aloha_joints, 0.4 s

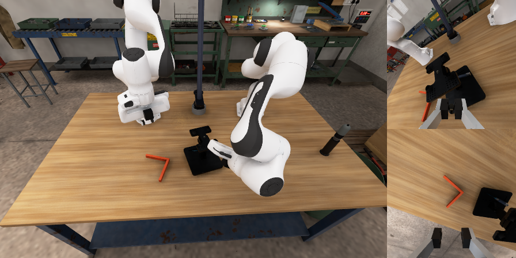R joints -10 -30 25 154 15 54 -22, 419 -261 279, 1 -1 -100, -43 90 -1, 28. L joints 13 43 9 80 29 111 -1, 530 59 216, -87 -23 -44, 4 85 -52, 9. Camera 991 -105 770, -72 5 -69, 6 100 1
[0.230, 0.754, 0.158, 1.391, 0.511, 1.940, -0.018, 0.11, -0.169, -0.523, 0.441, 2.690, 0.264, 0.945, -0.376, 0.35]

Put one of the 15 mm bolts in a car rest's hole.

[0.298, 0.986, 0.165, 1.106, 0.744, 2.150, 0.678, 0.09, -0.169, -0.522, 0.441, 2.689, 0.264, 0.946, -0.377, 0.35]
